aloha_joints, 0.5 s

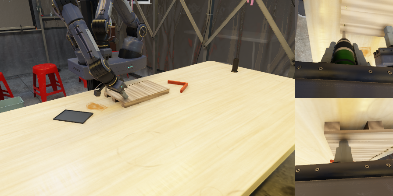R joints 17 50 1 99 23 42 49, 447 -156 43, -7 61 -79, -99 -12 0, 0. L joints -79 61 -31 90 21 53 135, 297 -186 150, 0 1 -100, 100 3 0, 38. Torso joints 517. Base. Camera 1322 -703 477, -72 57 -40, 62 78 0
[-1.384, 1.064, -0.541, 1.578, 0.362, 0.928, 2.352, 0.34, 0.290, 0.875, 0.014, 1.728, 0.402, 0.739, 0.859, 0.00, 0.517, 0.000, 0.000, 0.000]

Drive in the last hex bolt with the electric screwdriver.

[-1.382, 1.069, -0.536, 1.589, 0.367, 0.904, 2.347, 0.25, 0.289, 0.879, 0.012, 1.728, 0.400, 0.734, 0.860, 0.00, 0.516, 0.000, 0.000, 0.000]
